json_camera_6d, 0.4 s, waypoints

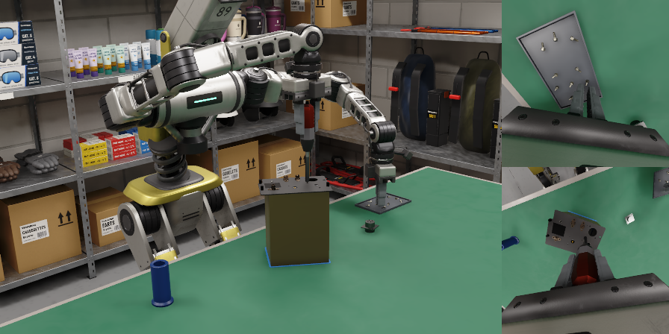R 133 -93 1412, 3 95 30, 81 -20 56, 33. L 382 100 1763, 4 95 30, 11 29 -95, 8. Base. Camera 1420, -4 -95 -30
{"right": {"position": [0.133, -0.093, 1.412], "rotation": [-0.591, -0.221, 0.776, 0.806, -0.198, 0.558], "gripper": 0.033}, "left": {"position": [0.382, 0.100, 1.763], "rotation": [0.994, -0.065, 0.090, 0.106, 0.292, -0.951], "gripper": 0.008}, "base": [0.000, 0.000, 0.000]}

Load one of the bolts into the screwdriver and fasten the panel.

{"right": {"position": [0.131, -0.093, 1.415], "rotation": [-0.591, -0.216, 0.777, 0.806, -0.199, 0.557], "gripper": 0.023}, "left": {"position": [0.382, 0.100, 1.763], "rotation": [0.994, -0.065, 0.091, 0.106, 0.292, -0.951], "gripper": 0.009}, "base": [0.000, 0.000, 0.000]}
